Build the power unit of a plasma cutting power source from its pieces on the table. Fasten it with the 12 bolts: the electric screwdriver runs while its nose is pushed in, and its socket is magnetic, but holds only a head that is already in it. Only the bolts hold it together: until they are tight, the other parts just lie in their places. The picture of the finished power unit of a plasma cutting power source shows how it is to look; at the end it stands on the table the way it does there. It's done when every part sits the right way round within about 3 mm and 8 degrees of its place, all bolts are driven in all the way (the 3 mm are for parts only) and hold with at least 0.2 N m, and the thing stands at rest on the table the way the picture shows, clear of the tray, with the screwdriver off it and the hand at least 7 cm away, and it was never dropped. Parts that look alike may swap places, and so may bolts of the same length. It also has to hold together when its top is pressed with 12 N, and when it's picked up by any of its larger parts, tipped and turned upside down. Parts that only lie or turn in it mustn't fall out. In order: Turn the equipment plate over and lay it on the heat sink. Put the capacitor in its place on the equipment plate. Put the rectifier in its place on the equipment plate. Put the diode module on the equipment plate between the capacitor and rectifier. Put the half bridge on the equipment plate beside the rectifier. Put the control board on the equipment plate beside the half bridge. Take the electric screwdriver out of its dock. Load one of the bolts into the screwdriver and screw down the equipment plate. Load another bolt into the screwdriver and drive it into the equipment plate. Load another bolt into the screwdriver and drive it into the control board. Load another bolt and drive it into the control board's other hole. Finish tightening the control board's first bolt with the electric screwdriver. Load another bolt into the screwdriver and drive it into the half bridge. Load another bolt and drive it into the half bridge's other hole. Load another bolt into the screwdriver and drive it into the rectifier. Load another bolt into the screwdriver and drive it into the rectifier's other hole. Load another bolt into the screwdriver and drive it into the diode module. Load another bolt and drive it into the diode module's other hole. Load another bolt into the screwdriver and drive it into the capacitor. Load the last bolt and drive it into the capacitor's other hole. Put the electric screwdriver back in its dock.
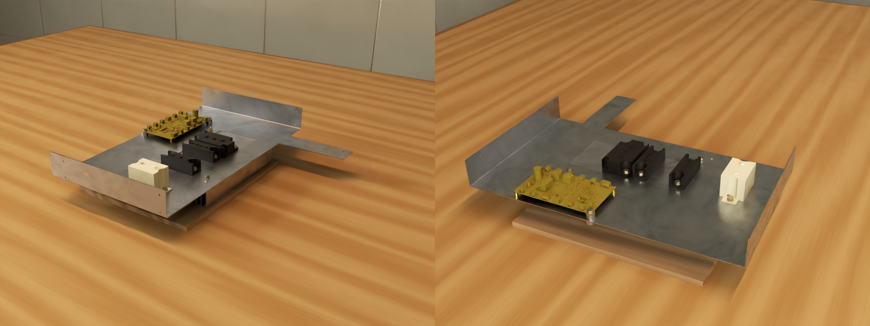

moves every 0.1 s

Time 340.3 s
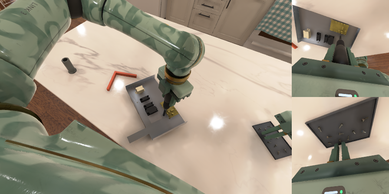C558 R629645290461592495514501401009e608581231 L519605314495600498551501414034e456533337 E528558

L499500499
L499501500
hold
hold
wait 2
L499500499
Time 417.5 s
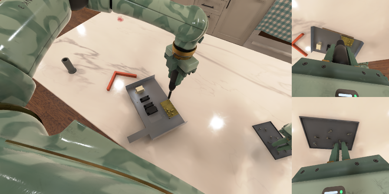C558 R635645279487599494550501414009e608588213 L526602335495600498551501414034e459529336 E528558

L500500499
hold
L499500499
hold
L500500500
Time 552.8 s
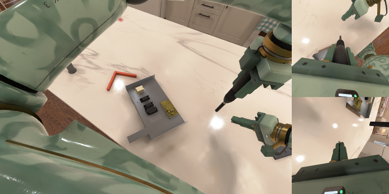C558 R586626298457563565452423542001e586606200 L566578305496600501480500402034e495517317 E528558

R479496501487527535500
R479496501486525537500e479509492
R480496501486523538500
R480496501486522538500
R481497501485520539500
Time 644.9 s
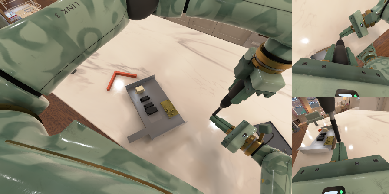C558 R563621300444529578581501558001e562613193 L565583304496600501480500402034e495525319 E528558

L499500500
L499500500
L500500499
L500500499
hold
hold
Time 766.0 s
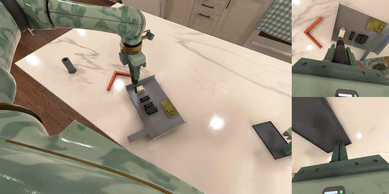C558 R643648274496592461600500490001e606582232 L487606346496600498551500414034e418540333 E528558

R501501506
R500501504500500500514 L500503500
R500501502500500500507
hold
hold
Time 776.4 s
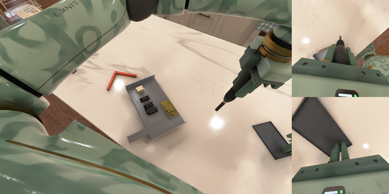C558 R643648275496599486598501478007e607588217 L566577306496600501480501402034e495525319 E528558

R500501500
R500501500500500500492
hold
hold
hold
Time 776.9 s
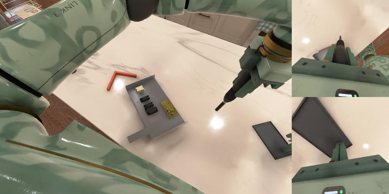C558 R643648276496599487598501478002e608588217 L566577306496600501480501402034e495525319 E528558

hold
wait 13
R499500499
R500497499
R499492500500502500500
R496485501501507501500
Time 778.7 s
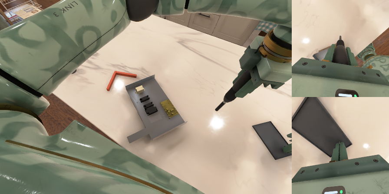C558 R643646276496599487597501477001e608588216 L566577306496600501480501402034e495525319 E528558

R490483502502516502500
R484484504504527503500
R479486507505537505500e495507492
R477487508505543507500
R475489509504546509500
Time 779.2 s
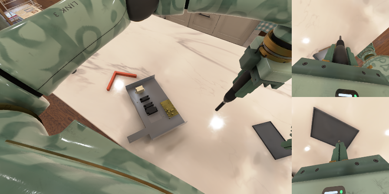C558 R635638279485599500570510430001e606590212 L566577306496600501480501402034e495525319 E528558

R475490508503547511500
R475490508502547513500
R475490508501546514500e494507490
R475491508500546515500
R474491509498546518500
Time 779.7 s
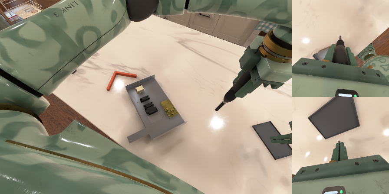C558 R624633283473593523487520403001e604594205 L566577306496600501480500402034e495525319 E528558

R475492508497544520500e493507491
R475492508497543521500
R475492508496543522500
R475492509494542524500e490507492
R475493509493540526500 Le500504501
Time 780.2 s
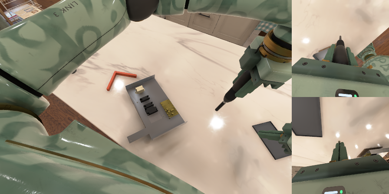C558 R611630286465583544416493445001e599597200 L566577306496600501480501402034e495525319 E528558

R475493508492539527500
R476493507492538528500e487508490
R476493506491537530500
R474494506490535532500
R475495507489534533500e483510494
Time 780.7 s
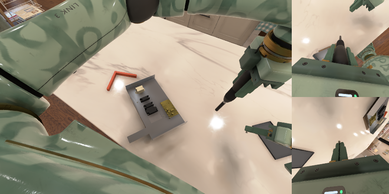C558 R597627289459570559420441515001e593602195 L566577306496600501480501402034e495526319 E528558

R476494508488532534500
R476495508487531535500
R475496508487529536500e479510496
R475496507487527537500
R475496507486526539500
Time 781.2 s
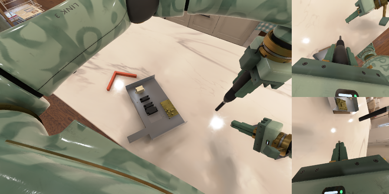C558 R580624293453554570502422562001e580608192 L566577306496600501480501402034e495526319 E528558

R475496507485524539500e478509496
R475497507485521539500
R476498507484519541500
R478499506484517540500e478506498
R479499506485515538500
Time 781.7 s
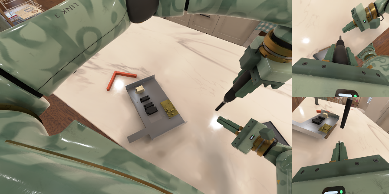C558 R568622298446538575567465566001e571611192 L566577306496600501480501402034e495526319 E528558

R482499505488512532500 L499500499
R488500503492508521500 L499502499
R493500502495505513500 L500505499
L500509500
L500509500
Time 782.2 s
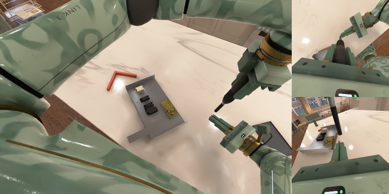C558 R563622300444528578582502557001e565612191 L566581306496600501480500402034e495529319 E528558

R500499499 L499506500
L500502499
L500500499
hold
hold
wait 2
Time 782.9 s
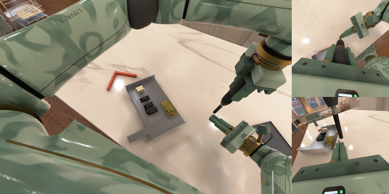C558 R563622300444528578582501558001e565612191 L566582306496600501480501402034e495529319 E528558

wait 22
L499499499
L498499498
L498500497
L497500496
L497500495
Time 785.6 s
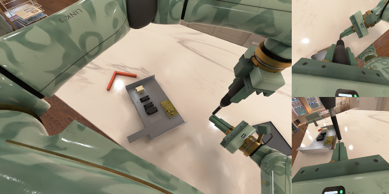C558 R563622300444528578582501558001e565612191 L565583304496600501480501402034e494530320 E528558

L498500496
R499499500 L499501498
L499501499
L499501500
L499501500
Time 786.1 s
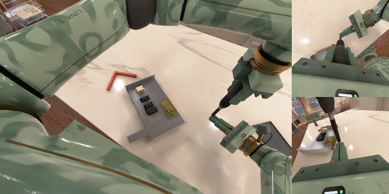C558 R563621300444528578582501558001e565612191 L565584304496600501480500402034e494530320 E528558

hold
L500500499
hold
hold
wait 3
Le499494500
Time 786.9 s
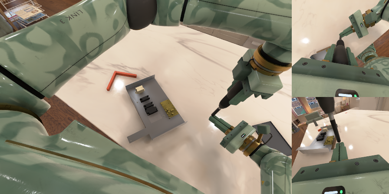C558 R563622300445529578582501558001e565612191 L565584304496600502480501402034e494530320 E528558

hold
hold
hold
hold
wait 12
L500499500499492500500
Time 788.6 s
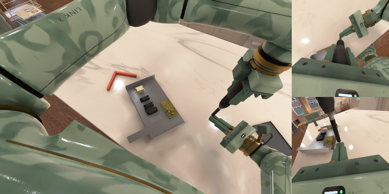C558 R563621300444529578582501558001e565612191 L565584304495600501485500401034e494528320 E528558

L500499500499482500500
L500499499500477500500
L499498499500476500500
L499498499500476499500
L499498499500476500500
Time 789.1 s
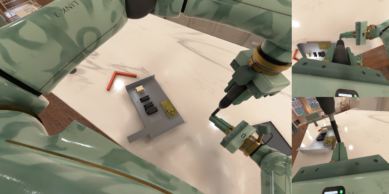C558 R563621300444528578582501558001e565612191 L563584304496600500525501403034e494525319 E528558

L500498500500477500500
L500498500499476500500
L499498500499476500500
L499498500500476500500
L499498499500476500500
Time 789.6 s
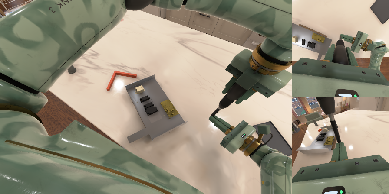C558 R563621300444528578582501558001e565612191 L562584304497600497565500424034e494520318 E528558

L500497499500476500500
R500500499500500500500 L500498500500477500500
L500498500500476500500
L499498500500476500500
L500498500500477500500
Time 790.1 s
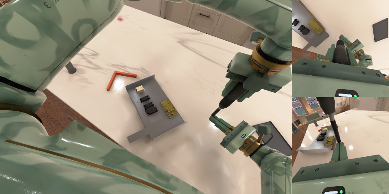C558 R563621300444528578582501558001e565612191 L561584303498600496592500461034e495516317 E528558

L500498500500485500500
L499499499501494500500
hold
L499499500500500500500
R500499500
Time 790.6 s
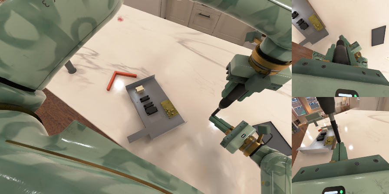C558 R563621300444528578582501558001e565612191 L561584303499600496595500470034e495515316 E528558

hold
hold
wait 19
R500500500500500500514
R500500500500500500509
hold
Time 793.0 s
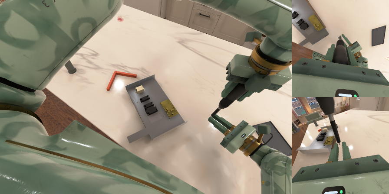C558 R563621300444528578582501558010e566612191 L561584303499600496595500470034e495515316 E528558

hold
L500497500
L500495500
R499499499 L498492501
R500499498 L495488503500501500500
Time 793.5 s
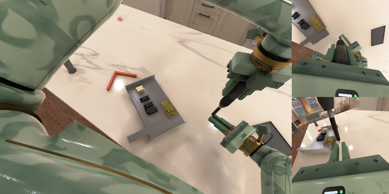C558 R563621300444528578582501558010e565612191 L561582303499600496595500470034e494514316 E528558

R503497495500500499500 L487487508500504500500
R506496491500499497500 L477489515500507500500
R510492487501497491500e510496490 L468492521500510500500
R516487483501495483500 L463495525500512500500
R521484479501492476500 L460498527500513500500
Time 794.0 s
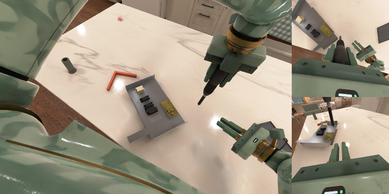C558 R569617293446538575577486562010e571610186 L546578314499600496589499454034e481511325 E528558

R525480477501489469500e538484487 L458500528500513501500
R526478477501486466500 L458502528500513501500
R527479476500484466500 L458504528500513501500
R528481475500481467500e545471493 L459507528500513501500
R528483474499479468500 L460509528500513501500
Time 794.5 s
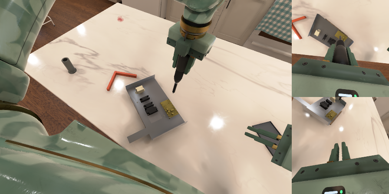C558 R583607279460568562534449579010e594598180 L524581331497600497575500434034e457515334 E528558

R528483474498478470500 L459511527500513501500
R528483475497476471500e538462497 L459513526500513500500
R528484474495474472500 L458514526500513500500
R528485474494473474500e530461500 L459516525500512501500
R528486474493471476500 L464519522500511501500
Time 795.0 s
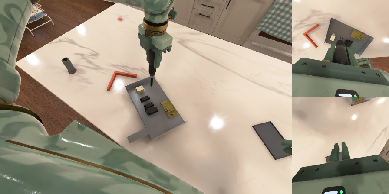C558 R599599265478589540467454583010e613577178 L503590345496600498557500418034e435525336 E528558

R528487474492470478500 L472521518500509500500
R528487474490470480500e518466502 L482519512500505500500
R528488473489469481500 L491516506500502500500
R527490474488469483500 L497511502
R525492475488471486500e508479502 L499506500
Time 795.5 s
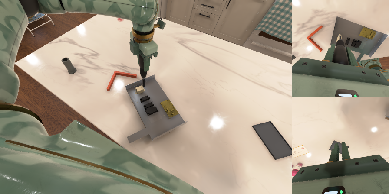C558 R615592251496599514416489553010e622559178 L497599350496600498551500414034e428532336 E528558

R521493480490477490500 L500502500
R513496487493485494500
R507497493496492496500
R503499496498496498500
hold
